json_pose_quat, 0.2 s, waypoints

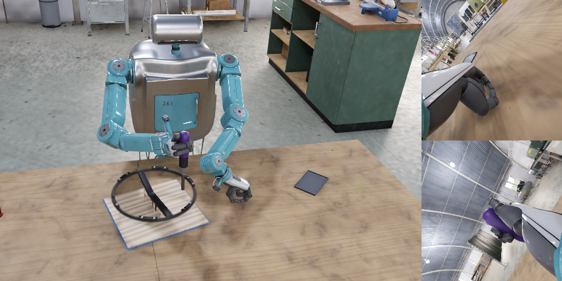R 742 -41 380, 46 79 40, 84 -53 7, 0, tips 67 95 78, 21 31 75, 5 28 63. L 623 159 10, 1 6 -100, -4 -100 -6, 0, tips 18 -41 105, 19 -54 107, 6 -44 65. Base. Camera 1858 -332 1093, -82 24 -52, 25 97 5
{"right": {"position": [0.742, -0.041, 0.380], "rotation": [0.389, -0.464, -0.288, -0.742], "gripper": 0.000, "thumb": [0.067, 0.095, 0.078], "index": [0.021, 0.031, 0.075], "middle": [0.005, 0.028, 0.063]}, "left": {"position": [0.623, 0.159, 0.010], "rotation": [0.029, -0.999, 0.021, -0.004], "gripper": 0.000, "thumb": [0.018, -0.041, 0.105], "index": [0.019, -0.054, 0.107], "middle": [0.006, -0.044, 0.065]}, "base": [0.000, 0.000, 0.000]}

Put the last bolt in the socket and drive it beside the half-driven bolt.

{"right": {"position": [0.742, -0.041, 0.381], "rotation": [0.388, -0.465, -0.289, -0.741], "thumb": [0.064, 0.095, 0.080], "index": [0.022, 0.031, 0.066], "middle": [0.006, 0.033, 0.057]}, "left": {"position": [0.623, 0.159, 0.026], "thumb": [0.018, -0.043, 0.104], "index": [0.019, -0.053, 0.106]}}
